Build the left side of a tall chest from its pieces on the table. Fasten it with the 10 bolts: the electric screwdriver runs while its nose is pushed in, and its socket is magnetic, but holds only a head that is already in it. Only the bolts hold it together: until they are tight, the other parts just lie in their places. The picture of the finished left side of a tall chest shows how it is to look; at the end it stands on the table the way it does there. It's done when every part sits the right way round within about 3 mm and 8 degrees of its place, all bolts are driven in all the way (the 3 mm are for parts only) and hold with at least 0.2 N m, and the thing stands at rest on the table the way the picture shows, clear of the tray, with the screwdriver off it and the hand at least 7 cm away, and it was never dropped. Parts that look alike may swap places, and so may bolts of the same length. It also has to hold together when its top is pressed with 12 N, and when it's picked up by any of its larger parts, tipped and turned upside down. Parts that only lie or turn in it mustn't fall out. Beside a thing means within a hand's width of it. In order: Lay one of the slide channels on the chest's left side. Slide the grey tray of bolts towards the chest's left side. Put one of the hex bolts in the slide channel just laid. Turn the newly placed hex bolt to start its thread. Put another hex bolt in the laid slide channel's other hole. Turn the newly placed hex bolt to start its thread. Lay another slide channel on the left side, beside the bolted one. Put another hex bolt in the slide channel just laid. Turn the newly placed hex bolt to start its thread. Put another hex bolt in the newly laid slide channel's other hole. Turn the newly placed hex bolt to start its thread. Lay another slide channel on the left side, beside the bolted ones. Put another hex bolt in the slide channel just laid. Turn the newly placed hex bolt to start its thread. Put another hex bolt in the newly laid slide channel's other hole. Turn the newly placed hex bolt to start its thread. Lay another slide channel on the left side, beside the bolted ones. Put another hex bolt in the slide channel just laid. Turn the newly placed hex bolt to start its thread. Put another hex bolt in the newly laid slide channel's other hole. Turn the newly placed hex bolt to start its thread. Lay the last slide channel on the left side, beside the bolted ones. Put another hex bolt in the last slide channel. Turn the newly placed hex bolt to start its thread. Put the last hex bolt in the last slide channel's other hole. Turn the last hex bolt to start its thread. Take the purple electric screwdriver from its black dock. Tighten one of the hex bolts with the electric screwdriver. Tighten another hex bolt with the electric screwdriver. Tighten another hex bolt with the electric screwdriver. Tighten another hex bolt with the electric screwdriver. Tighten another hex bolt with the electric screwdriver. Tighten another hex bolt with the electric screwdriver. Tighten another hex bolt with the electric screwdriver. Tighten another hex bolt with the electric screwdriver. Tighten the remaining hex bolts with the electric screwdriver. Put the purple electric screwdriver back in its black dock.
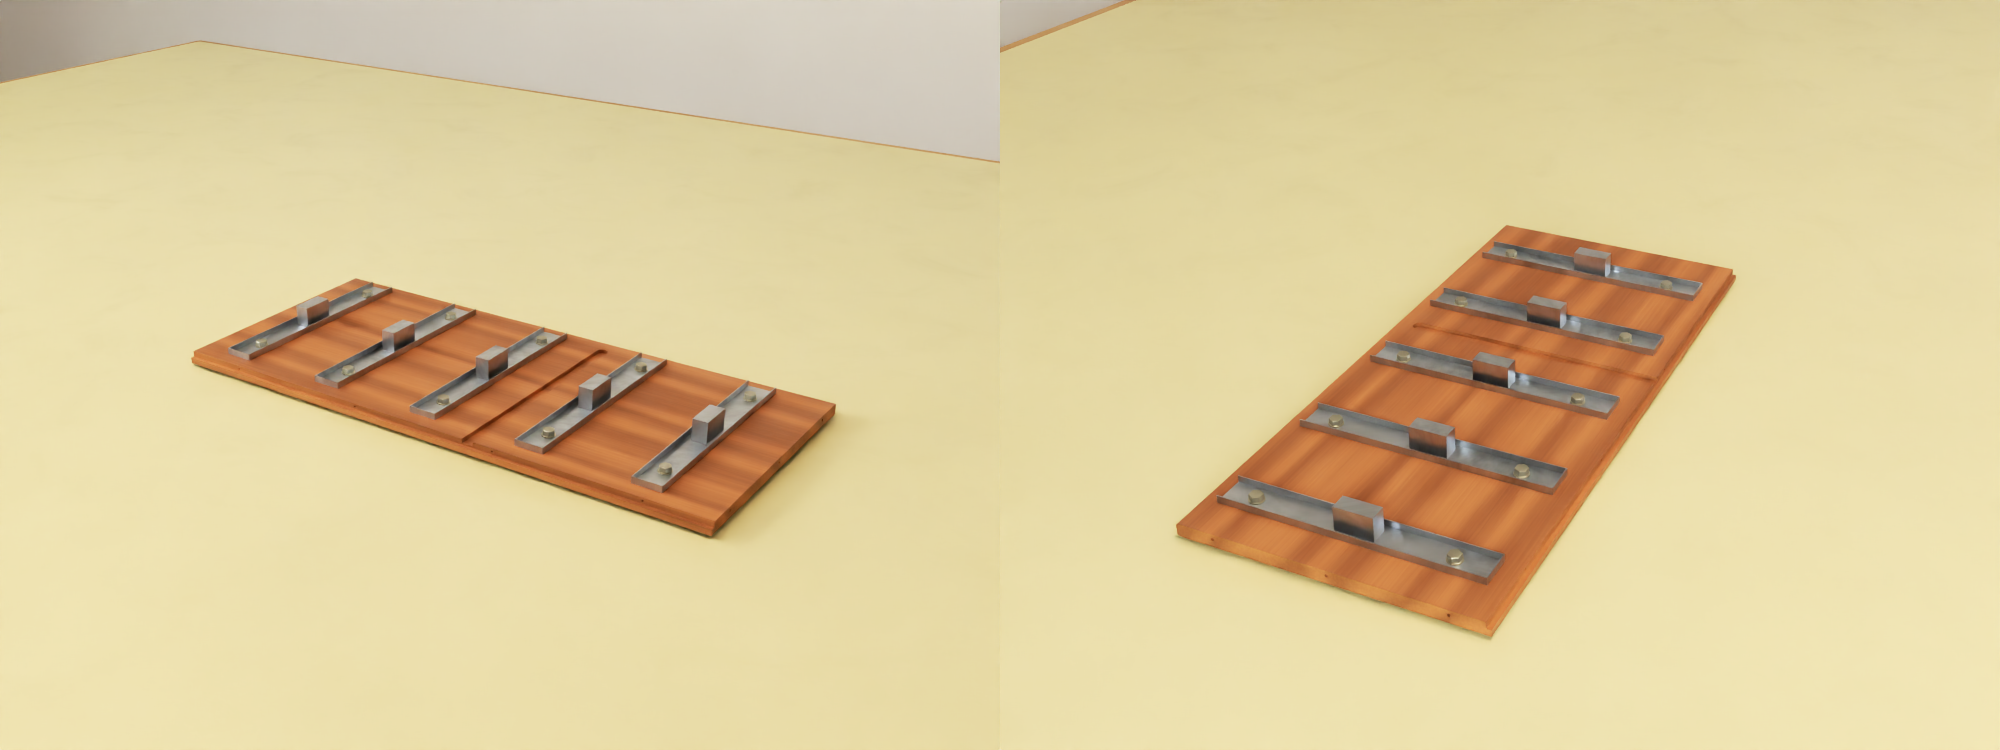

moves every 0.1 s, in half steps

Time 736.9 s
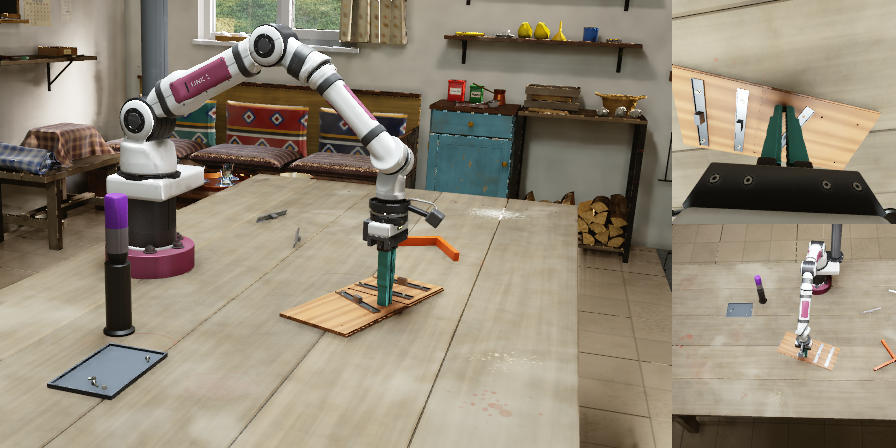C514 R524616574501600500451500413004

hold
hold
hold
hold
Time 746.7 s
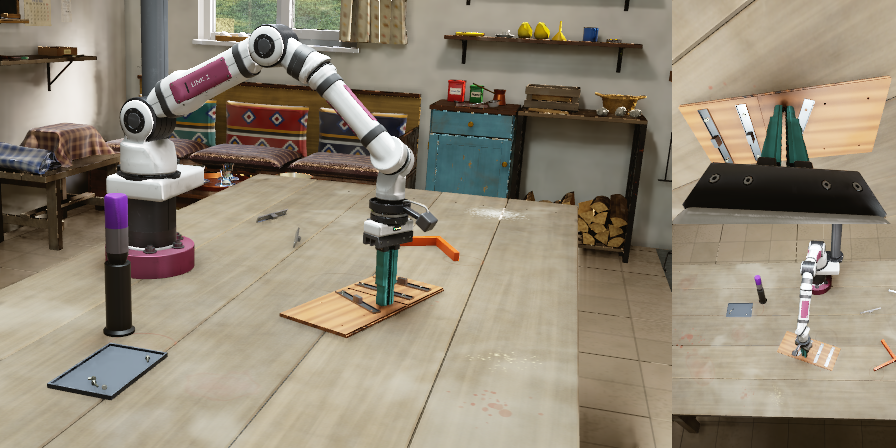C514 R524616574501600500423501436004

hold
hold
hold
hold
hold
hold
hold
hold
hold
hold
R500502500
R500498500
hold
R500498500
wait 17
R499502498500500500514
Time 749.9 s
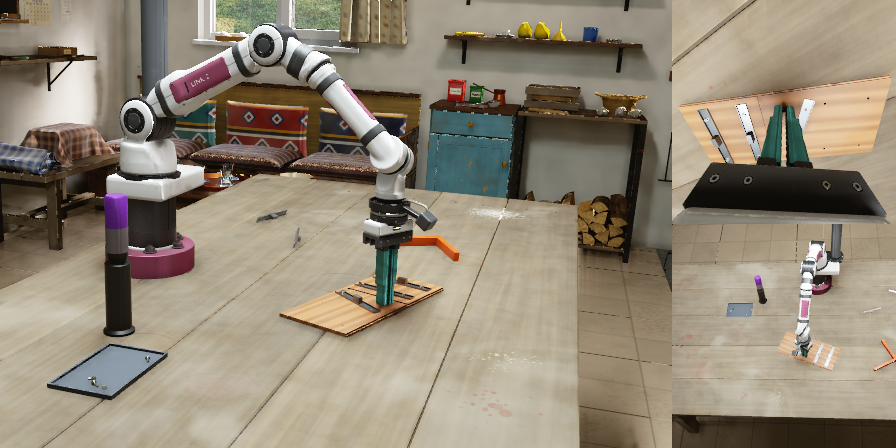C514 R524615574501600500423501436004

R499502498500500500507
hold
hold
hold
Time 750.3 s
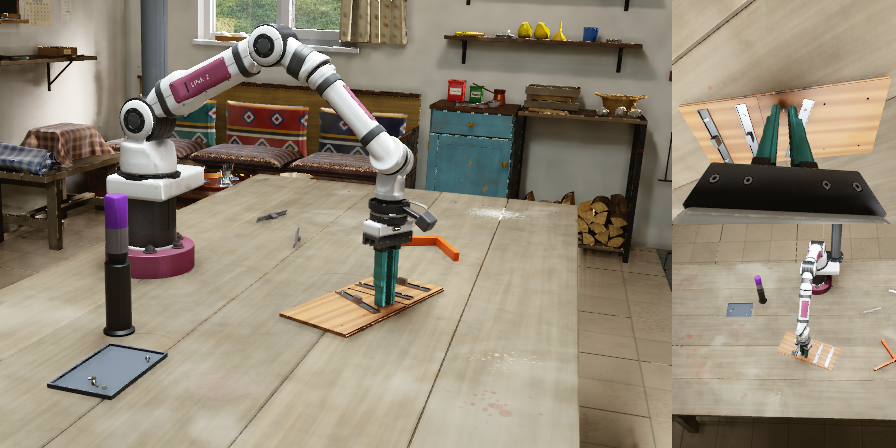C514 R524616573501600500423501436011

R500500500500528500500
R501500502500572500500
R501500502500598500500
R500500500500604500500
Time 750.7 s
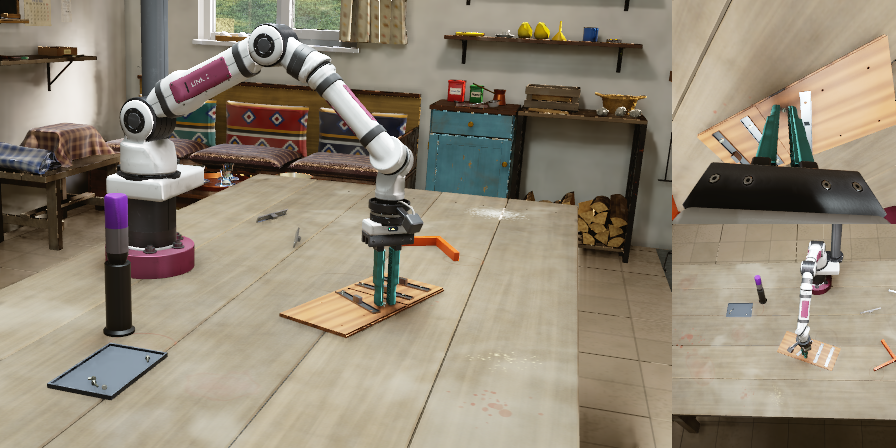C514 R524616574501600500406501467011

R500500500500604500500
R500500500501606502500
R500500500501606502500
R500500500500606500500
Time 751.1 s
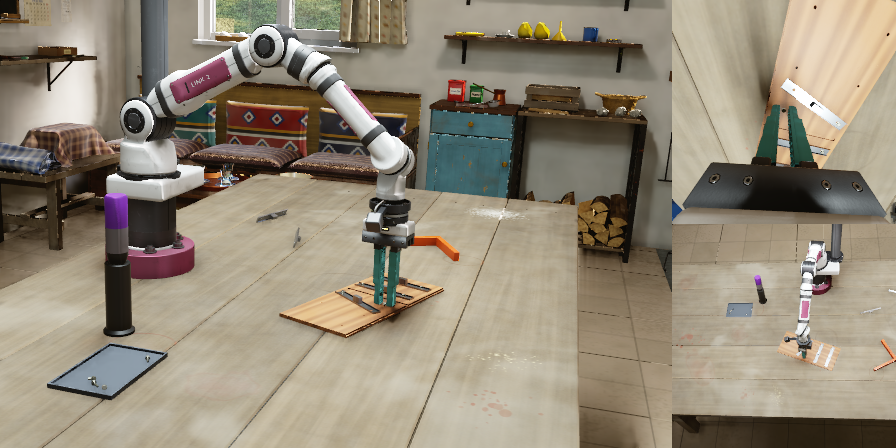C514 R525616573500600500416500554011

R500500500500606500500
R498500501500606500500
R498500501500604500500
R500498500500604500500
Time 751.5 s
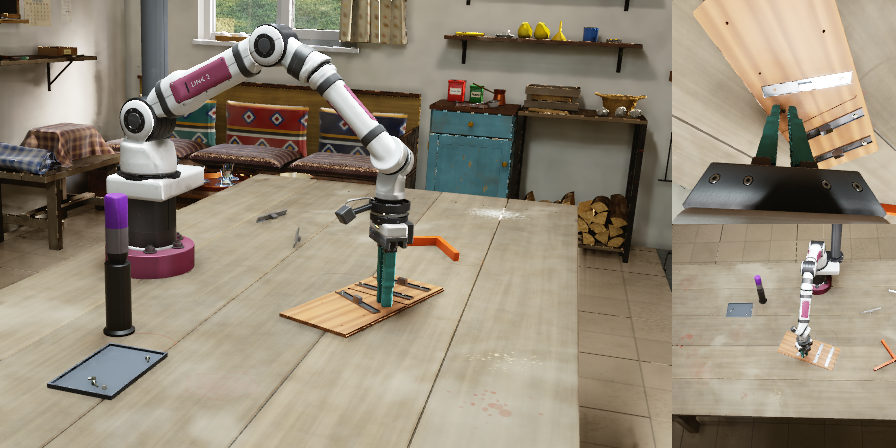C514 R524616573501600500480500598011

R502500499500606500500
R500500500500606500500
R500500500500606500500
R500500500500606500500
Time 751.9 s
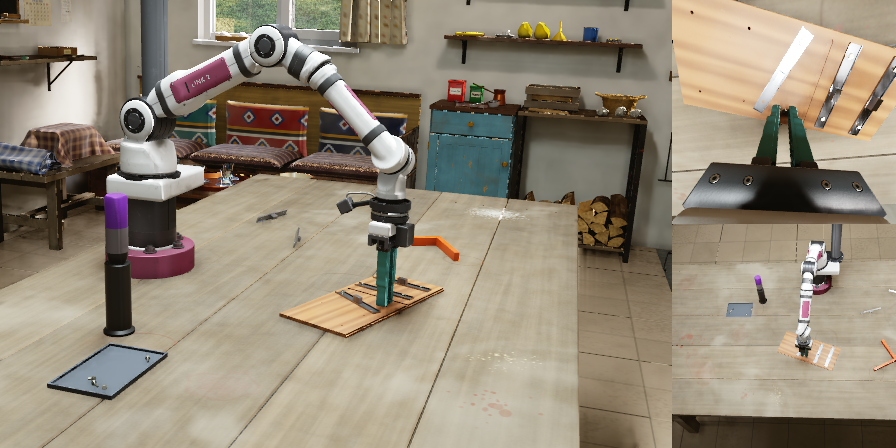C514 R524616573500600499557500582011

R500500500500606500500
R500498500502606499500
R500500500502606499500
R500500500500604500500
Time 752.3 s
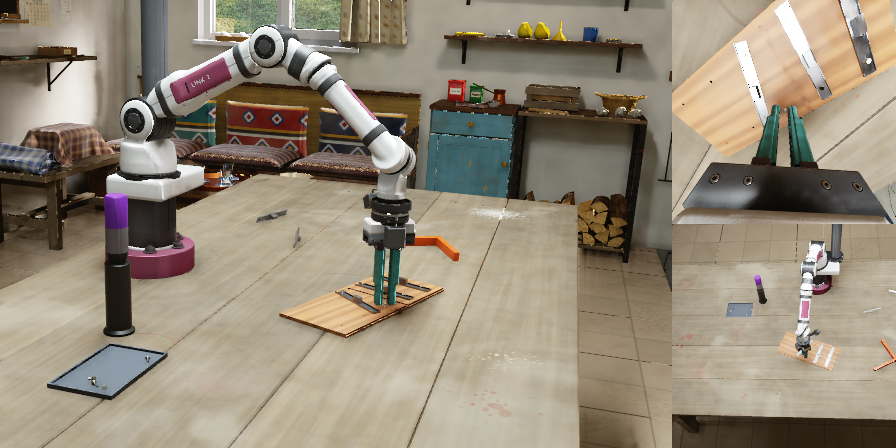C514 R524616573500600500599500515011

R500500500500604500500
R500500500500606500500
R500500500500606500500
R500500500500606500500
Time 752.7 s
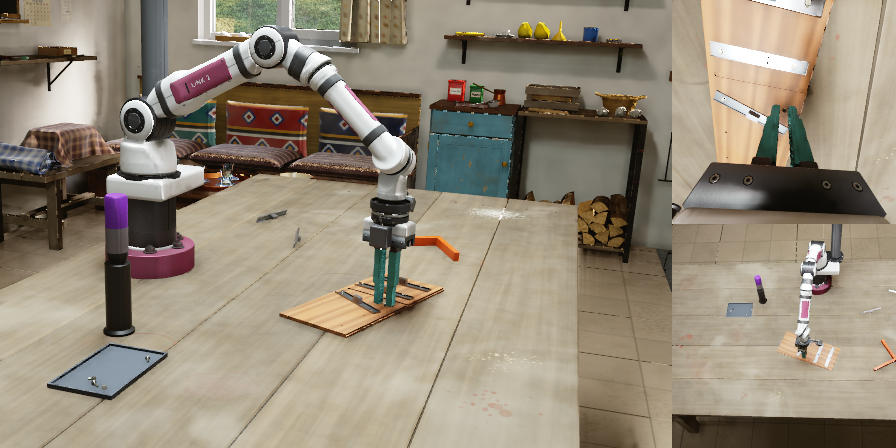C514 R524616573500600500580500440011

R500500500500606500500
R500500500500604500500
R500500500499578498500
R500500500499534498488
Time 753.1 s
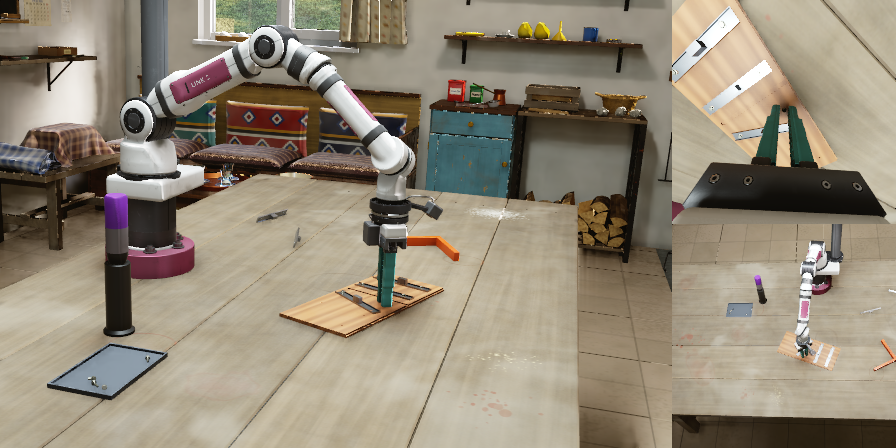C514 R524616573500600500520500402011

hold
R500500500500500500500
hold
hold
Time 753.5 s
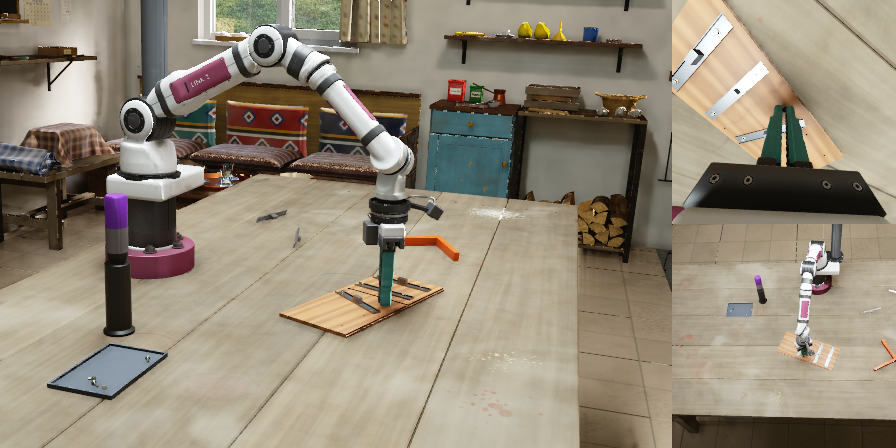C514 R524616573501600500516500401004

hold
hold
hold
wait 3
R500500500500490500500
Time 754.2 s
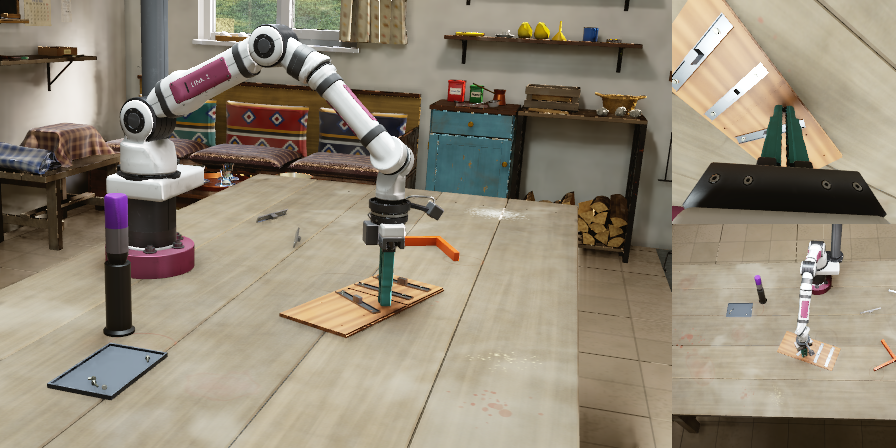C514 R524616573501600500518500402004

R500502500500452500500
R500502500500414500500
R500502500500398500500
R501502502499394498500
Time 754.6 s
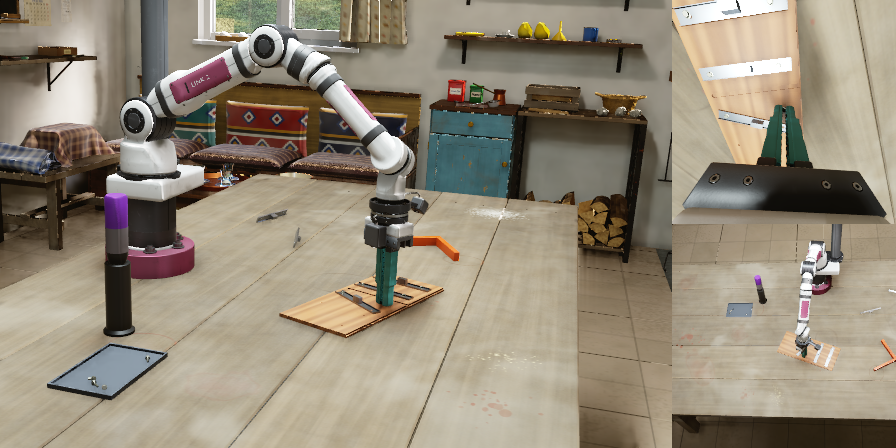C514 R524616573501600500573500431004

R501502502499394498500
R501502502500394500500
R501502502502394499500
R501504502502394499500
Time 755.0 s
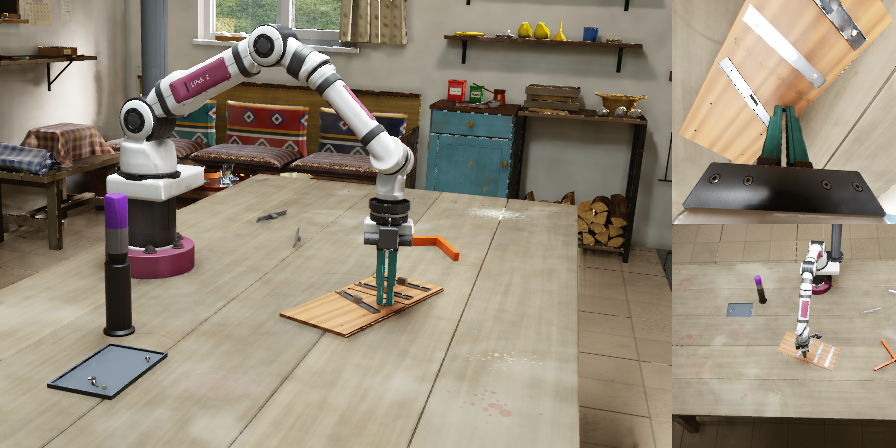C514 R524616573502600501600498505004

R500502500500394500500
R498502501500394500500
R498502501500394500500
R498502501500396500500
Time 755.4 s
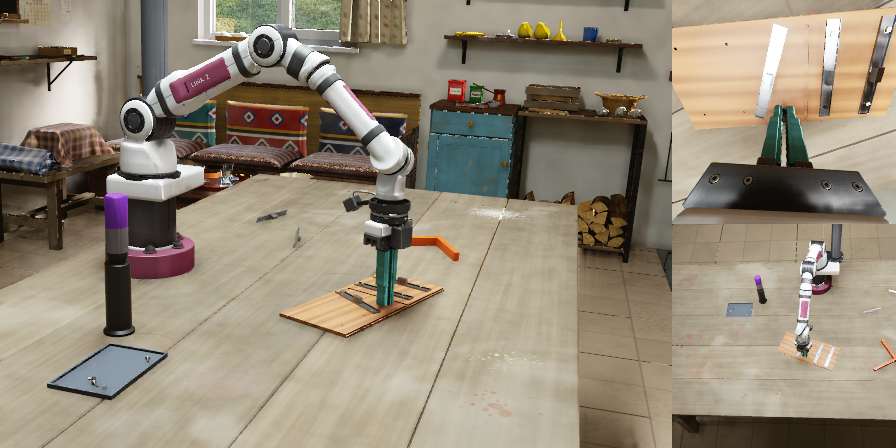C514 R524616573501600501565498576004

R498502501500396500500
R498504501500394500500
R498502501500394500500
R498502501500394500500
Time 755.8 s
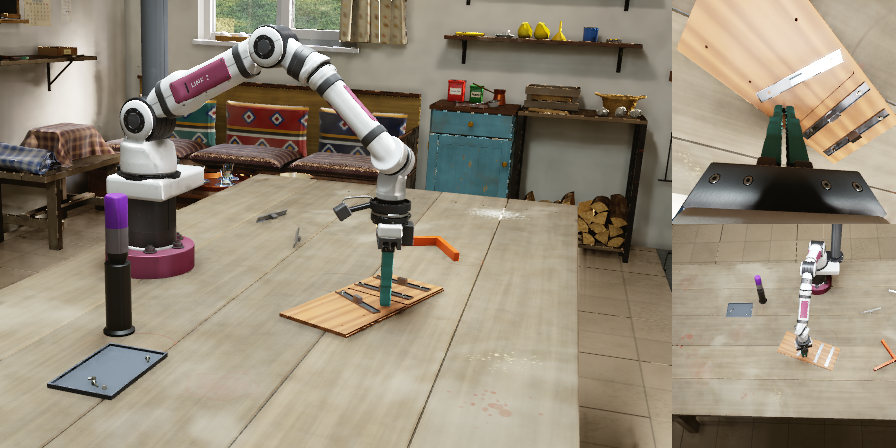C514 R525616573501600502491498600004

R498502501499396498500
R498502501499396498500
R500502500500394500500
R499502498500394500500
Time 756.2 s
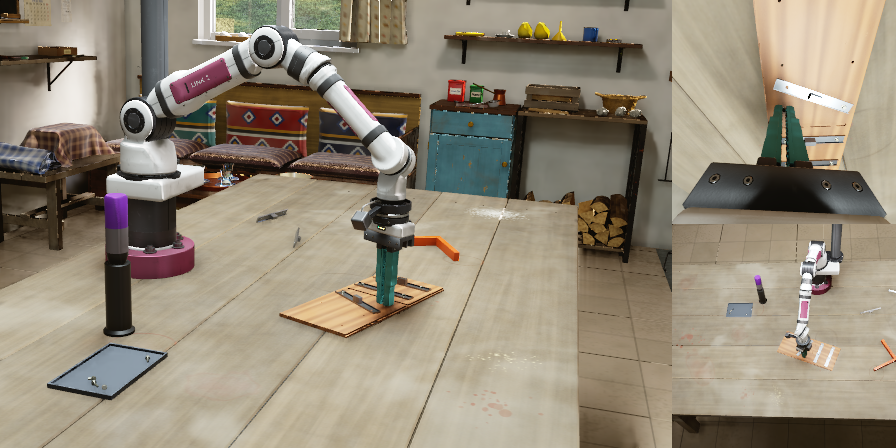C514 R525616573500600502422499563004

R499502498499396498500
R499502498499396498500
R499502498497394499500
R499502498499394498500
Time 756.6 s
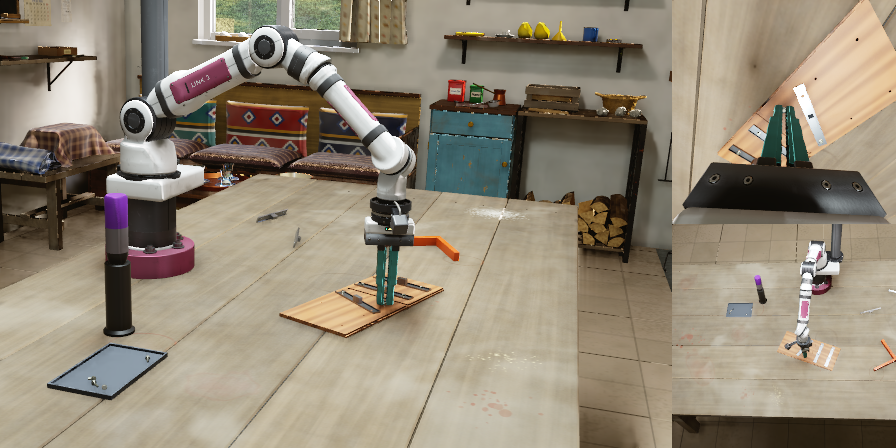C514 R524616574500600501401500487004

R500502500499394498500
R500502500499406498500
R500502500500444500500
R502502499500482500500
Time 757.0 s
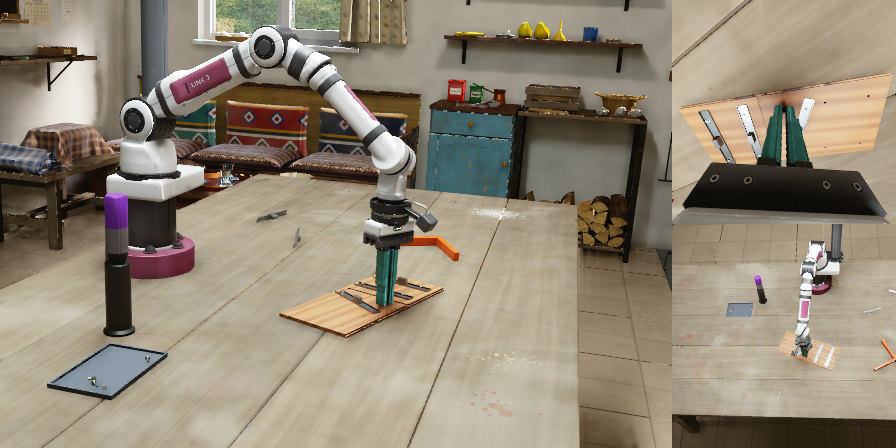C514 R524616574499600501422500437004

hold
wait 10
R500500500
R500498500
R500496500
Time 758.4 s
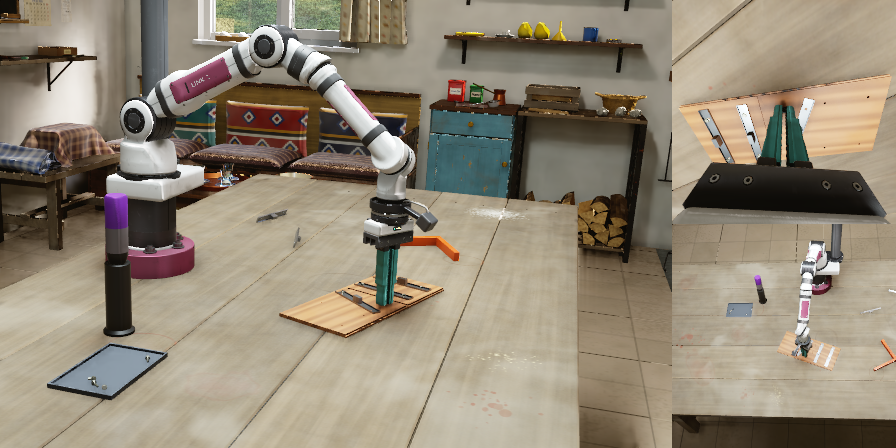C514 R524615574500600501422500437004

hold
hold
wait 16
R500498500
hold
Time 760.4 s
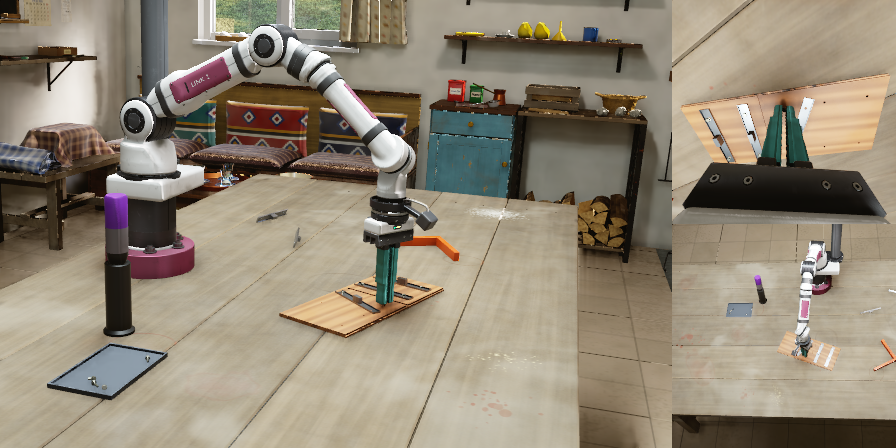C514 R524615574500600501422500438004

hold
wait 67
R500496500
R500492500
R497490499
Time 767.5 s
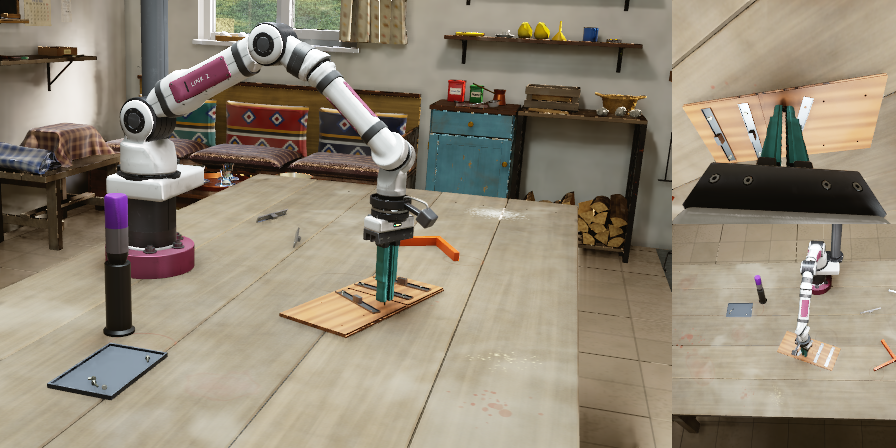C514 R524614574500600501422500438004

R493492495
R484494486
R476496479
R470498477
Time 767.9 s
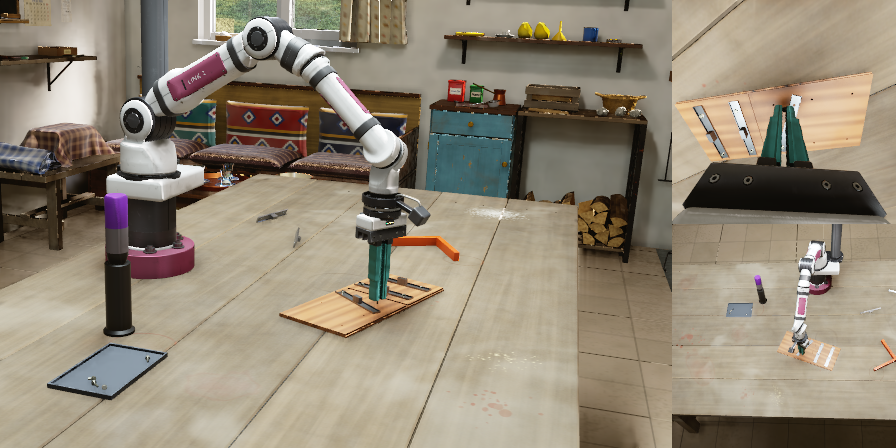C514 R520613570500600501422501438004

R468500476
R471502479
R481504485
R491506491
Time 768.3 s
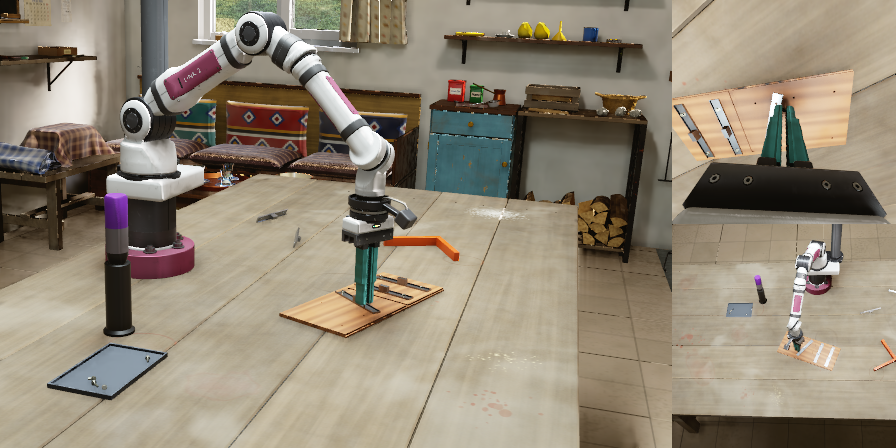C514 R515613566500600501422500438004

R496506497
R501504502
R504502503
R505502502
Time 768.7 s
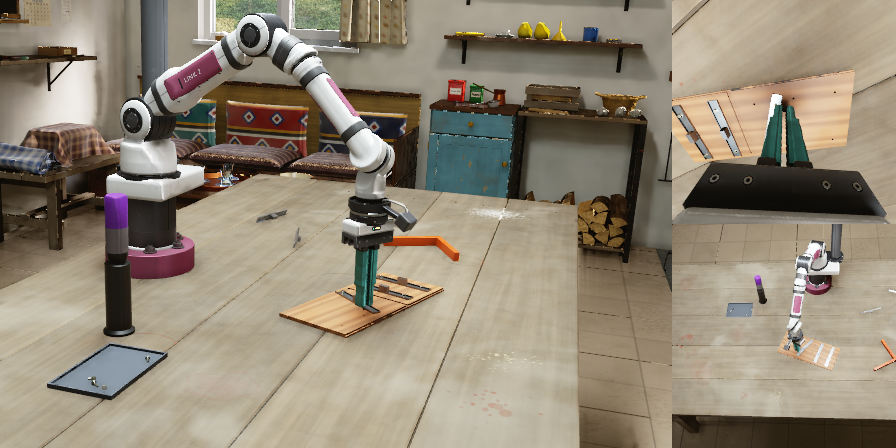C514 R515614566500600501422500438004

R507502501
R508500503
R506498504
R506500504
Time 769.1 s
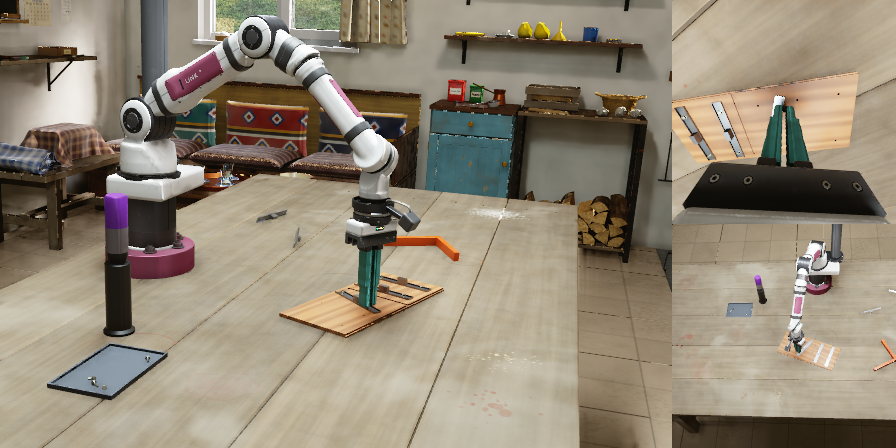C514 R517614567500600501422500437004

R509500504
R512500505
R513500507
R512500510
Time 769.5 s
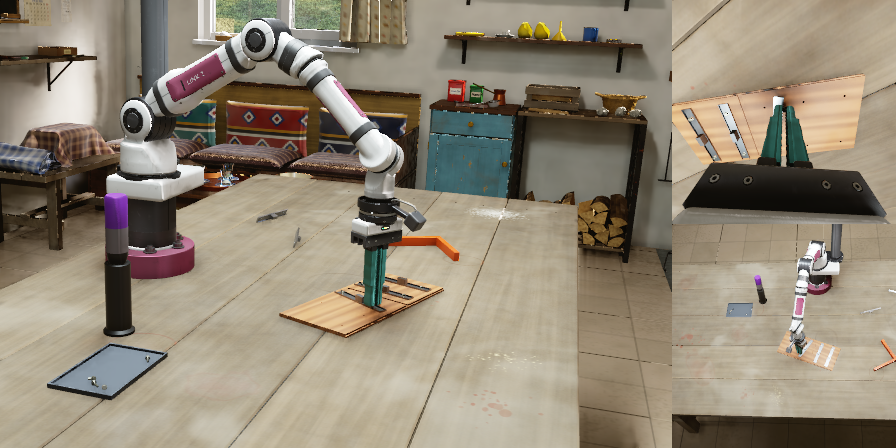C514 R519614568499600501422500438004

R512500510
R513500507
R511500508
R509500509
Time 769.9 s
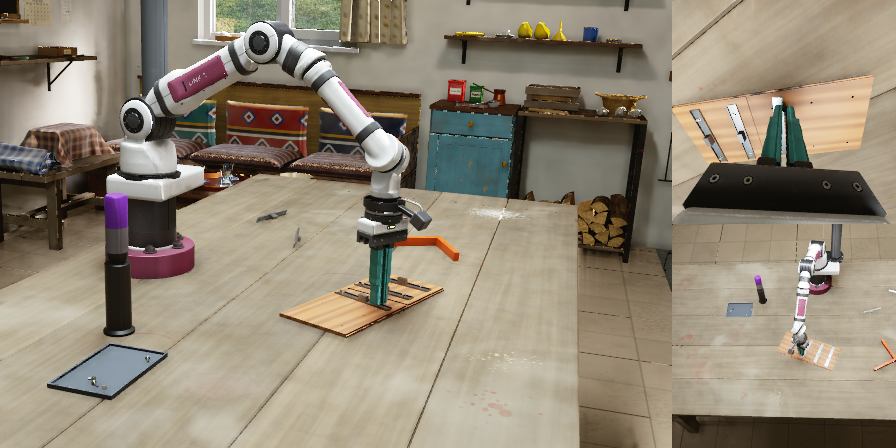C514 R521614570500600501422500437004

R508500507
R507500505
R505500506
hold
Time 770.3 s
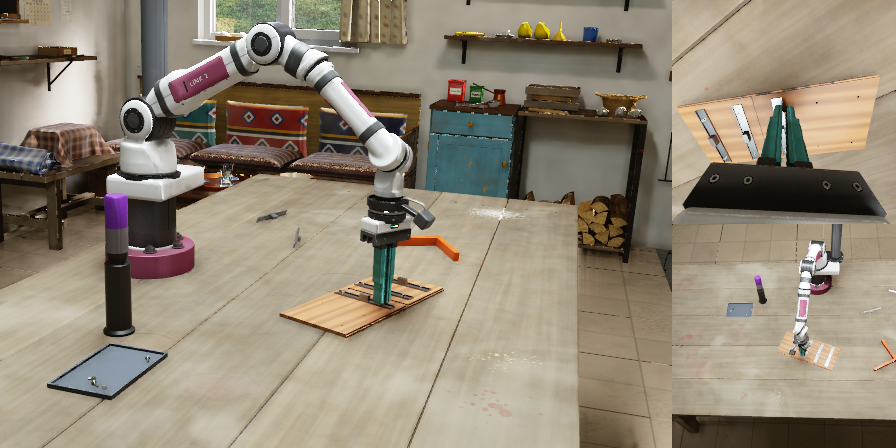C514 R523614572500600501422500438004

hold
R500500500
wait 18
R499498498
R499494503
R498488510500498500500
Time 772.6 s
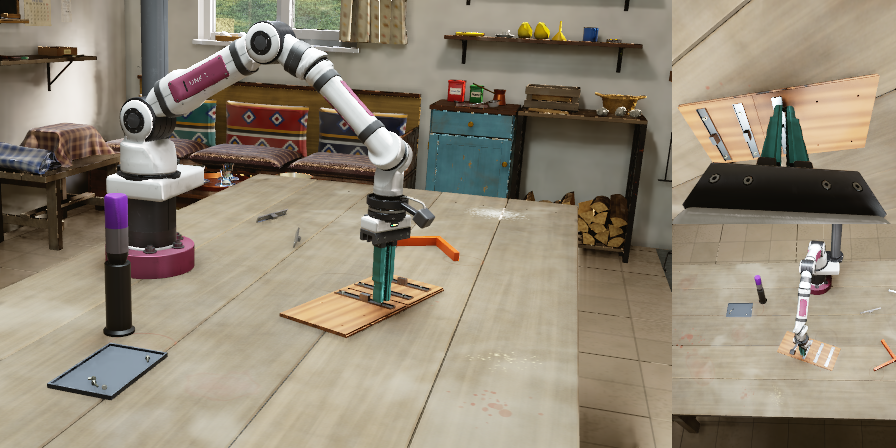C514 R523613572500600501422500437004

R497490517498496501500
R497496521497496499500
R499500516
R502500508
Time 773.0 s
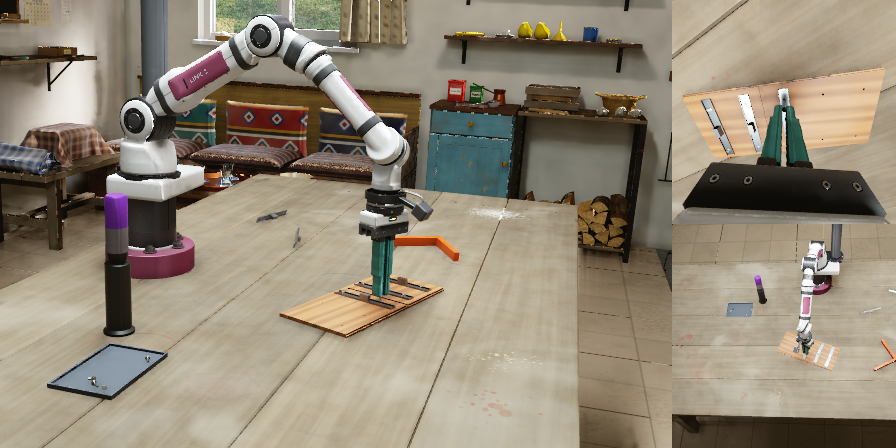C514 R522612576500600499423500436004

hold
hold
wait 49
R501500497
R504502494
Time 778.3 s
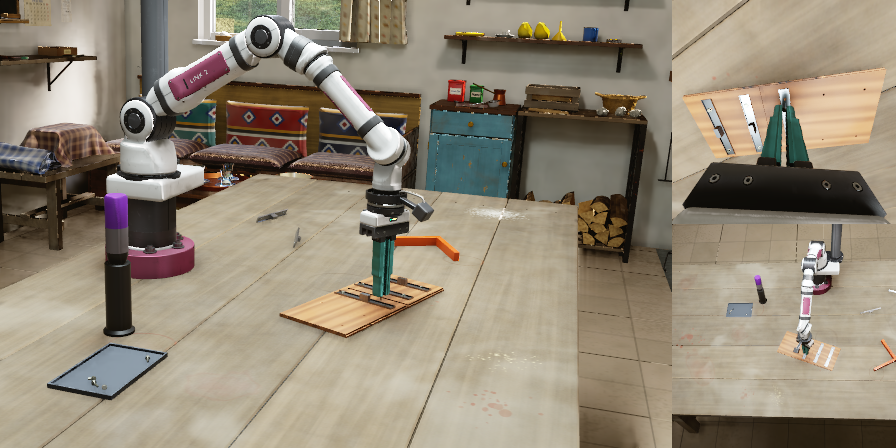C514 R523612575500600500423500436004

R506504490
R507504492
R506504495
R503504496
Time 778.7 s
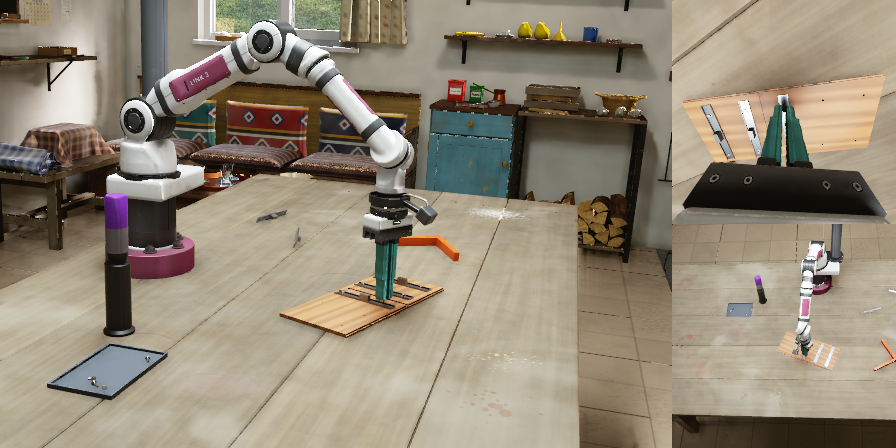C514 R524613574500600500423500436004

R501502497
R502500499
hold
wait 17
R500502500
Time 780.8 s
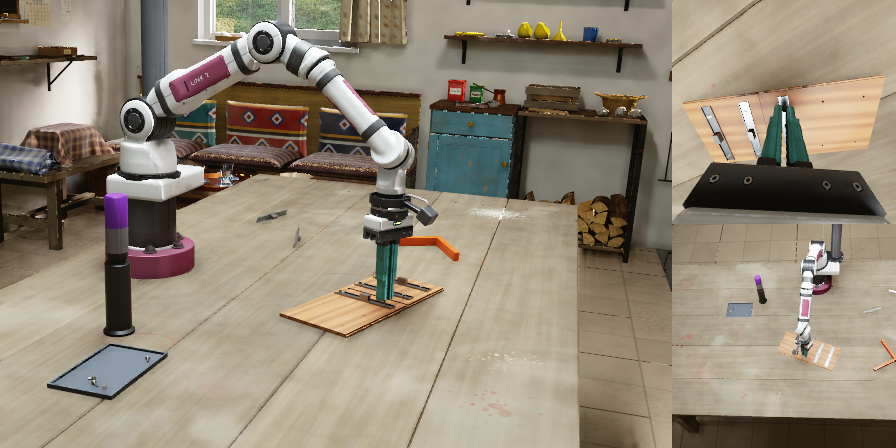C514 R524613574500600499423500436004

R500506500
R500508500
R500506500
R500504500
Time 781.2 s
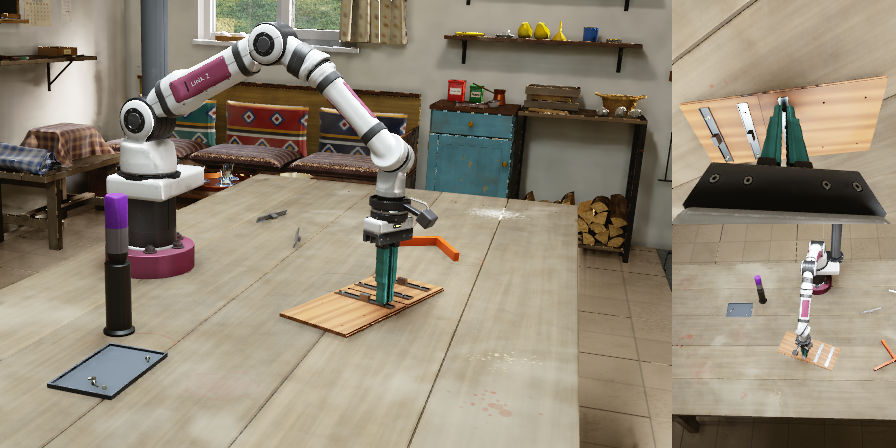C514 R524615574500600499423500436004

R500504500
R502504499
R502504499
R500504500
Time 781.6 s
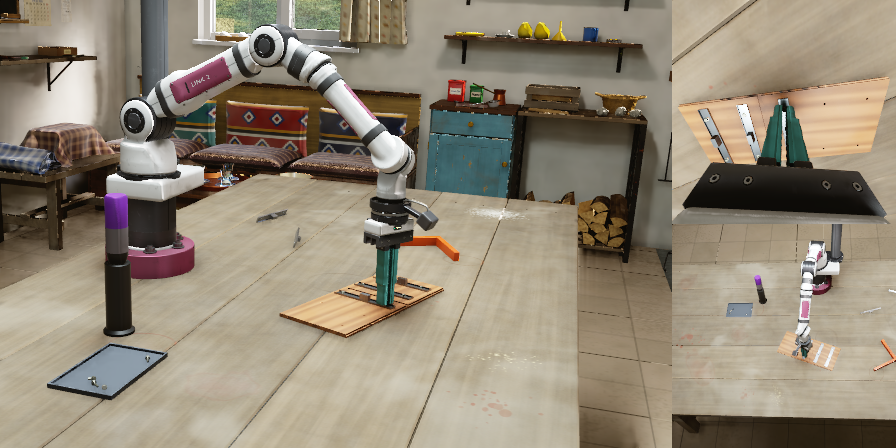C514 R524615574500600499423500436004

R500500500
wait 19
R498500501
R498502501
R499504503
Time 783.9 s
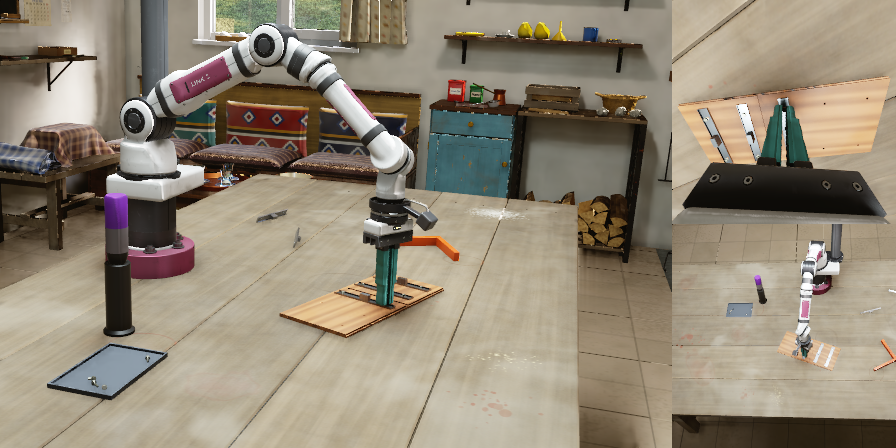C514 R524616574500600500423500436004

R499506503
hold
hold
hold
R498504501
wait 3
R500506500
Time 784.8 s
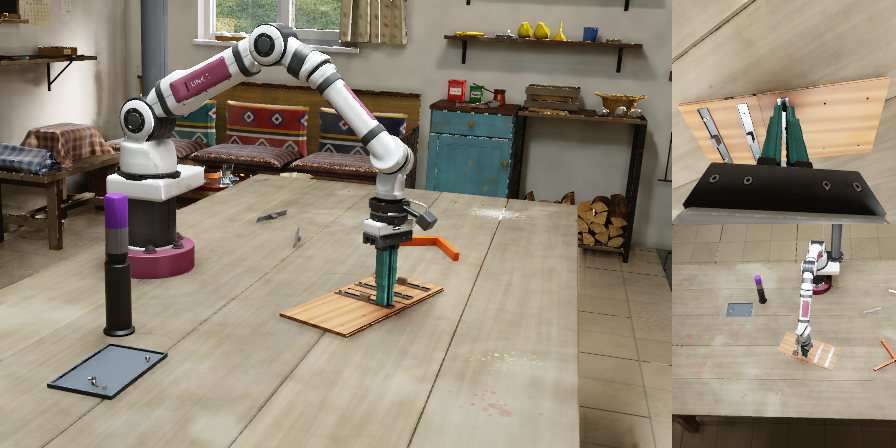C514 R524616574501600499423500436004

hold
R500504500
R501504502
hold
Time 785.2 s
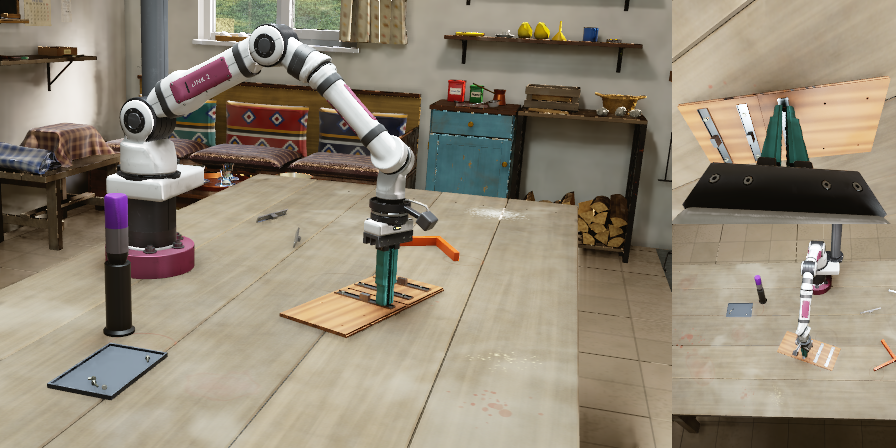C514 R524616574500600499423499436004

hold
hold
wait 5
R501504502500520500500
R500504500502560499500
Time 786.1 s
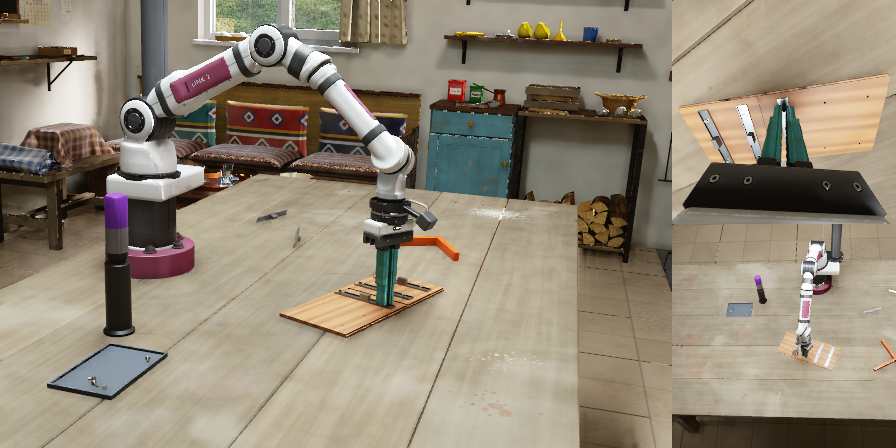C514 R524616574500600499420499440004

R500504500502592499500
R500506500500602500500
R500504500500604500500
R500504500502604499500
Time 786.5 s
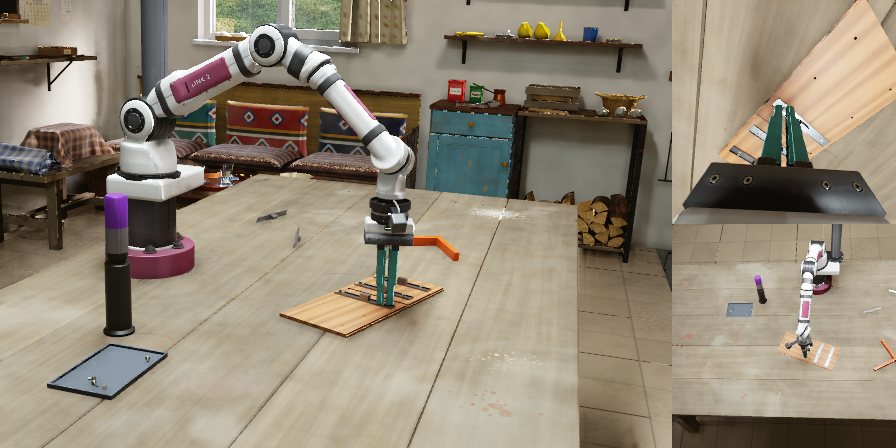C514 R525616574500600500400500509004

R500504500502604499500
R500504500500604500500
R500506500500604500500
R500504500502604499500
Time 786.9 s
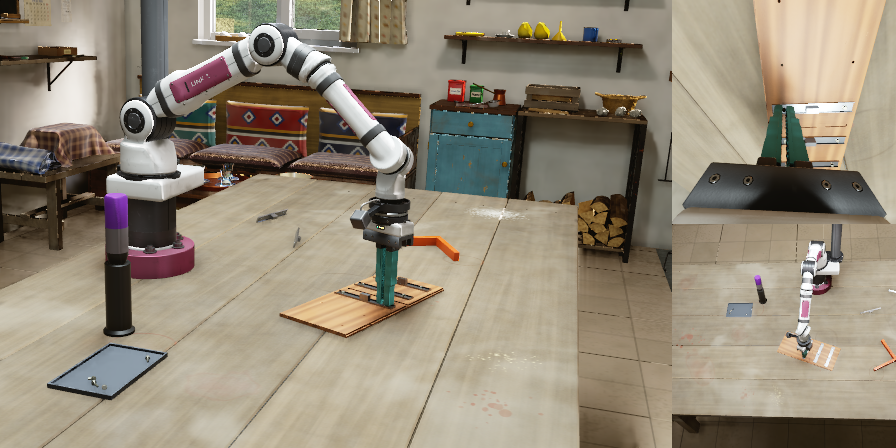C514 R525616573501600500436501577004

R498504501502604499500
R498504501500604500500
R498504501501606502500
R498506501503606501500
